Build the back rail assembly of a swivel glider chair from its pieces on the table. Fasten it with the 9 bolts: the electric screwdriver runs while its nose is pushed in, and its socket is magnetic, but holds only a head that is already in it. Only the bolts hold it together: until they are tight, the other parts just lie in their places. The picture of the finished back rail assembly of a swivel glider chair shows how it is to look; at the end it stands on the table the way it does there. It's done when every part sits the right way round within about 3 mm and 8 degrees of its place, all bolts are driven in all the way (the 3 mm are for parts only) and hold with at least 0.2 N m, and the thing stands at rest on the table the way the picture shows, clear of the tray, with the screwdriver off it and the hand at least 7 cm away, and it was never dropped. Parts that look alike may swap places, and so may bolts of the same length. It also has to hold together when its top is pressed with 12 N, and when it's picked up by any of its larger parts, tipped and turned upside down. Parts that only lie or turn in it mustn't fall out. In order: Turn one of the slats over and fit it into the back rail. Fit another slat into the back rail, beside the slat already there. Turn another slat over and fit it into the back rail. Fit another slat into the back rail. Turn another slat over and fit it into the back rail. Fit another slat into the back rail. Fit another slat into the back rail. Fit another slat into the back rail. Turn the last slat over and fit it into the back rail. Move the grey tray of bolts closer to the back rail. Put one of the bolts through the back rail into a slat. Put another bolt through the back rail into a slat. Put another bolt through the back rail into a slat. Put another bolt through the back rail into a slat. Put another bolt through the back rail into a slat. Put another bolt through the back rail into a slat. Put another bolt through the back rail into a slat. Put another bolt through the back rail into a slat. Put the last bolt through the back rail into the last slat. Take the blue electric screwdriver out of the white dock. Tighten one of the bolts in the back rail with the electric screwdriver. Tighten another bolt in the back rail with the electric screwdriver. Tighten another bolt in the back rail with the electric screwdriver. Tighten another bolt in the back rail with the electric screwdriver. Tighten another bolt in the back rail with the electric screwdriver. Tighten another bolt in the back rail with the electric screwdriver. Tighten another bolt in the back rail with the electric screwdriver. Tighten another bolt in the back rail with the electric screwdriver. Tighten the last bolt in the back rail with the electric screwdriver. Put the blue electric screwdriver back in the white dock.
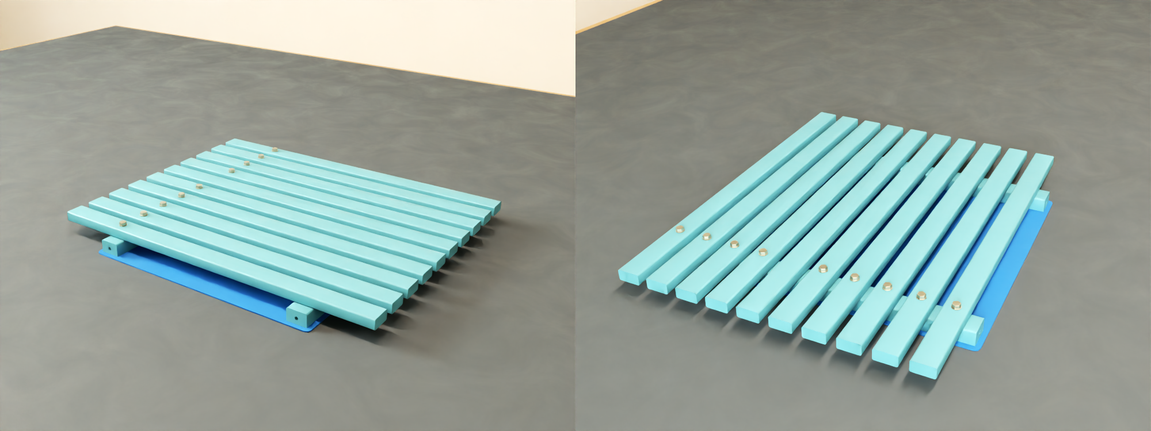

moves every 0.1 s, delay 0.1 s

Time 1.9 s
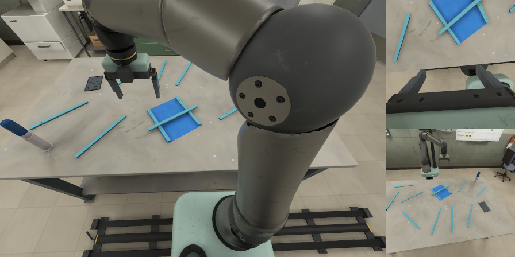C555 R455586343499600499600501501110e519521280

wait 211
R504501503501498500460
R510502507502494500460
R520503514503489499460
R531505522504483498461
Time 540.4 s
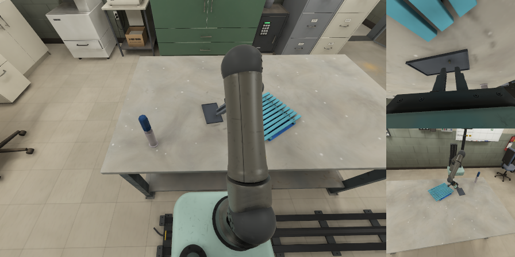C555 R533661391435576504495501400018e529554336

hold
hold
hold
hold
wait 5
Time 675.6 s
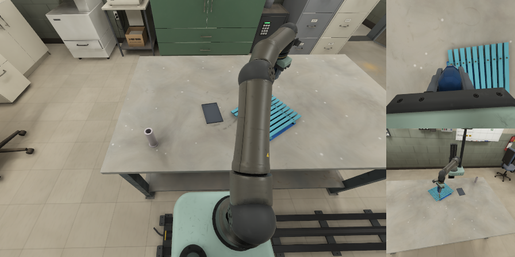C555 R609628428521597513550501413033e546569345

R499505500
hold
hold
hold
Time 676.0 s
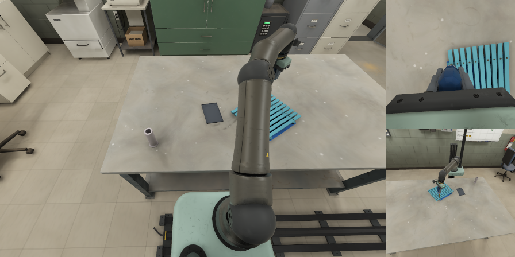C555 R609628428521597513550501413033e545569345

R500505500
hold
hold
hold
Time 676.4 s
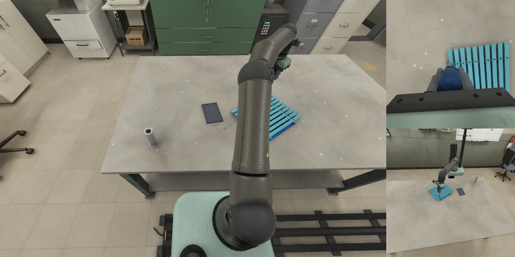C555 R609629428521597513550501413033e545569345

R500505500
hold
hold
hold
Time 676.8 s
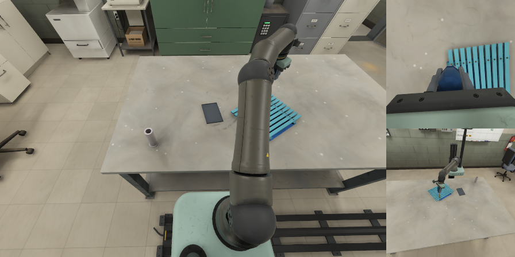C555 R609629428521597513550501413033e545569345

R500505500
hold
hold
hold
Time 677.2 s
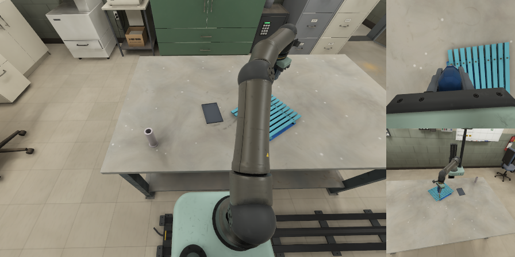C555 R609629428521597513550501413033e545569345

hold
R500505500
hold
hold
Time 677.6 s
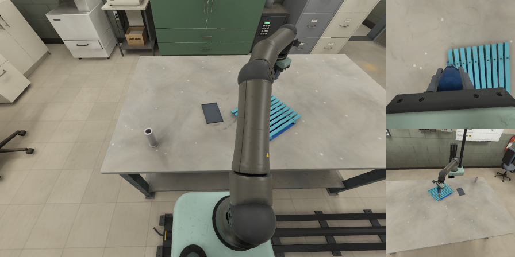C555 R609629428521597513550501413033e545569345

hold
hold
hold
hold
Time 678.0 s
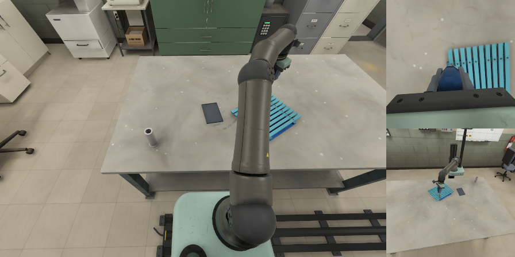C555 R609629428521597513550501413033e545569345

hold
hold
hold
hold
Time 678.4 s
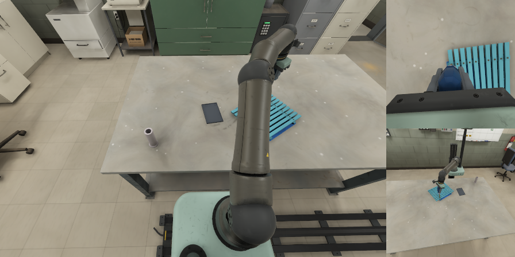C555 R609629428521597513550501413033e545569345

hold
R500505500
hold
hold
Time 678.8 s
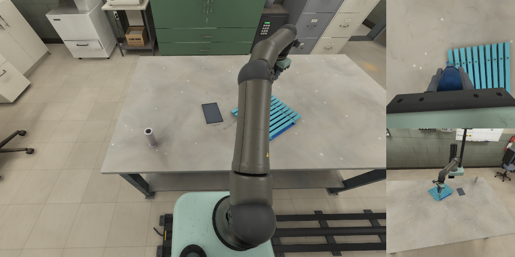C555 R609629428521597513550501413033e545569345

hold
hold
R500505500
hold
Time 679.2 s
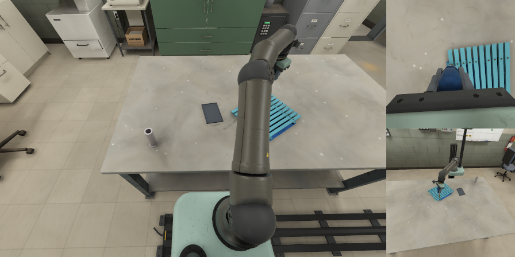C555 R609629428521597513550501413033e545569345

R500505500
hold
hold
hold
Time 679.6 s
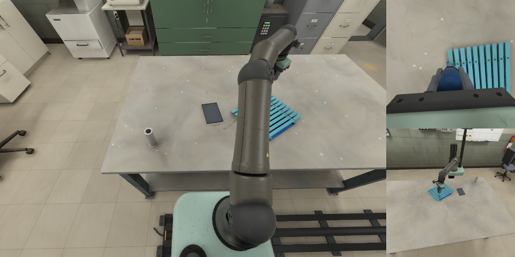C555 R609630428521597513550501413033e545569345

hold
hold
hold
hold
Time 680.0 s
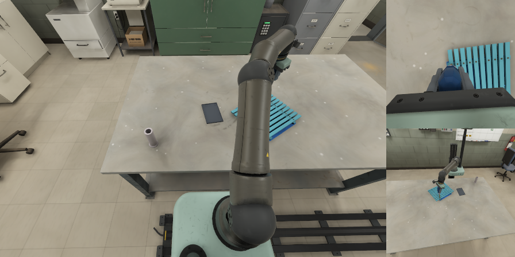C555 R609630428521597513550501413033e545569345

hold
hold
hold
hold
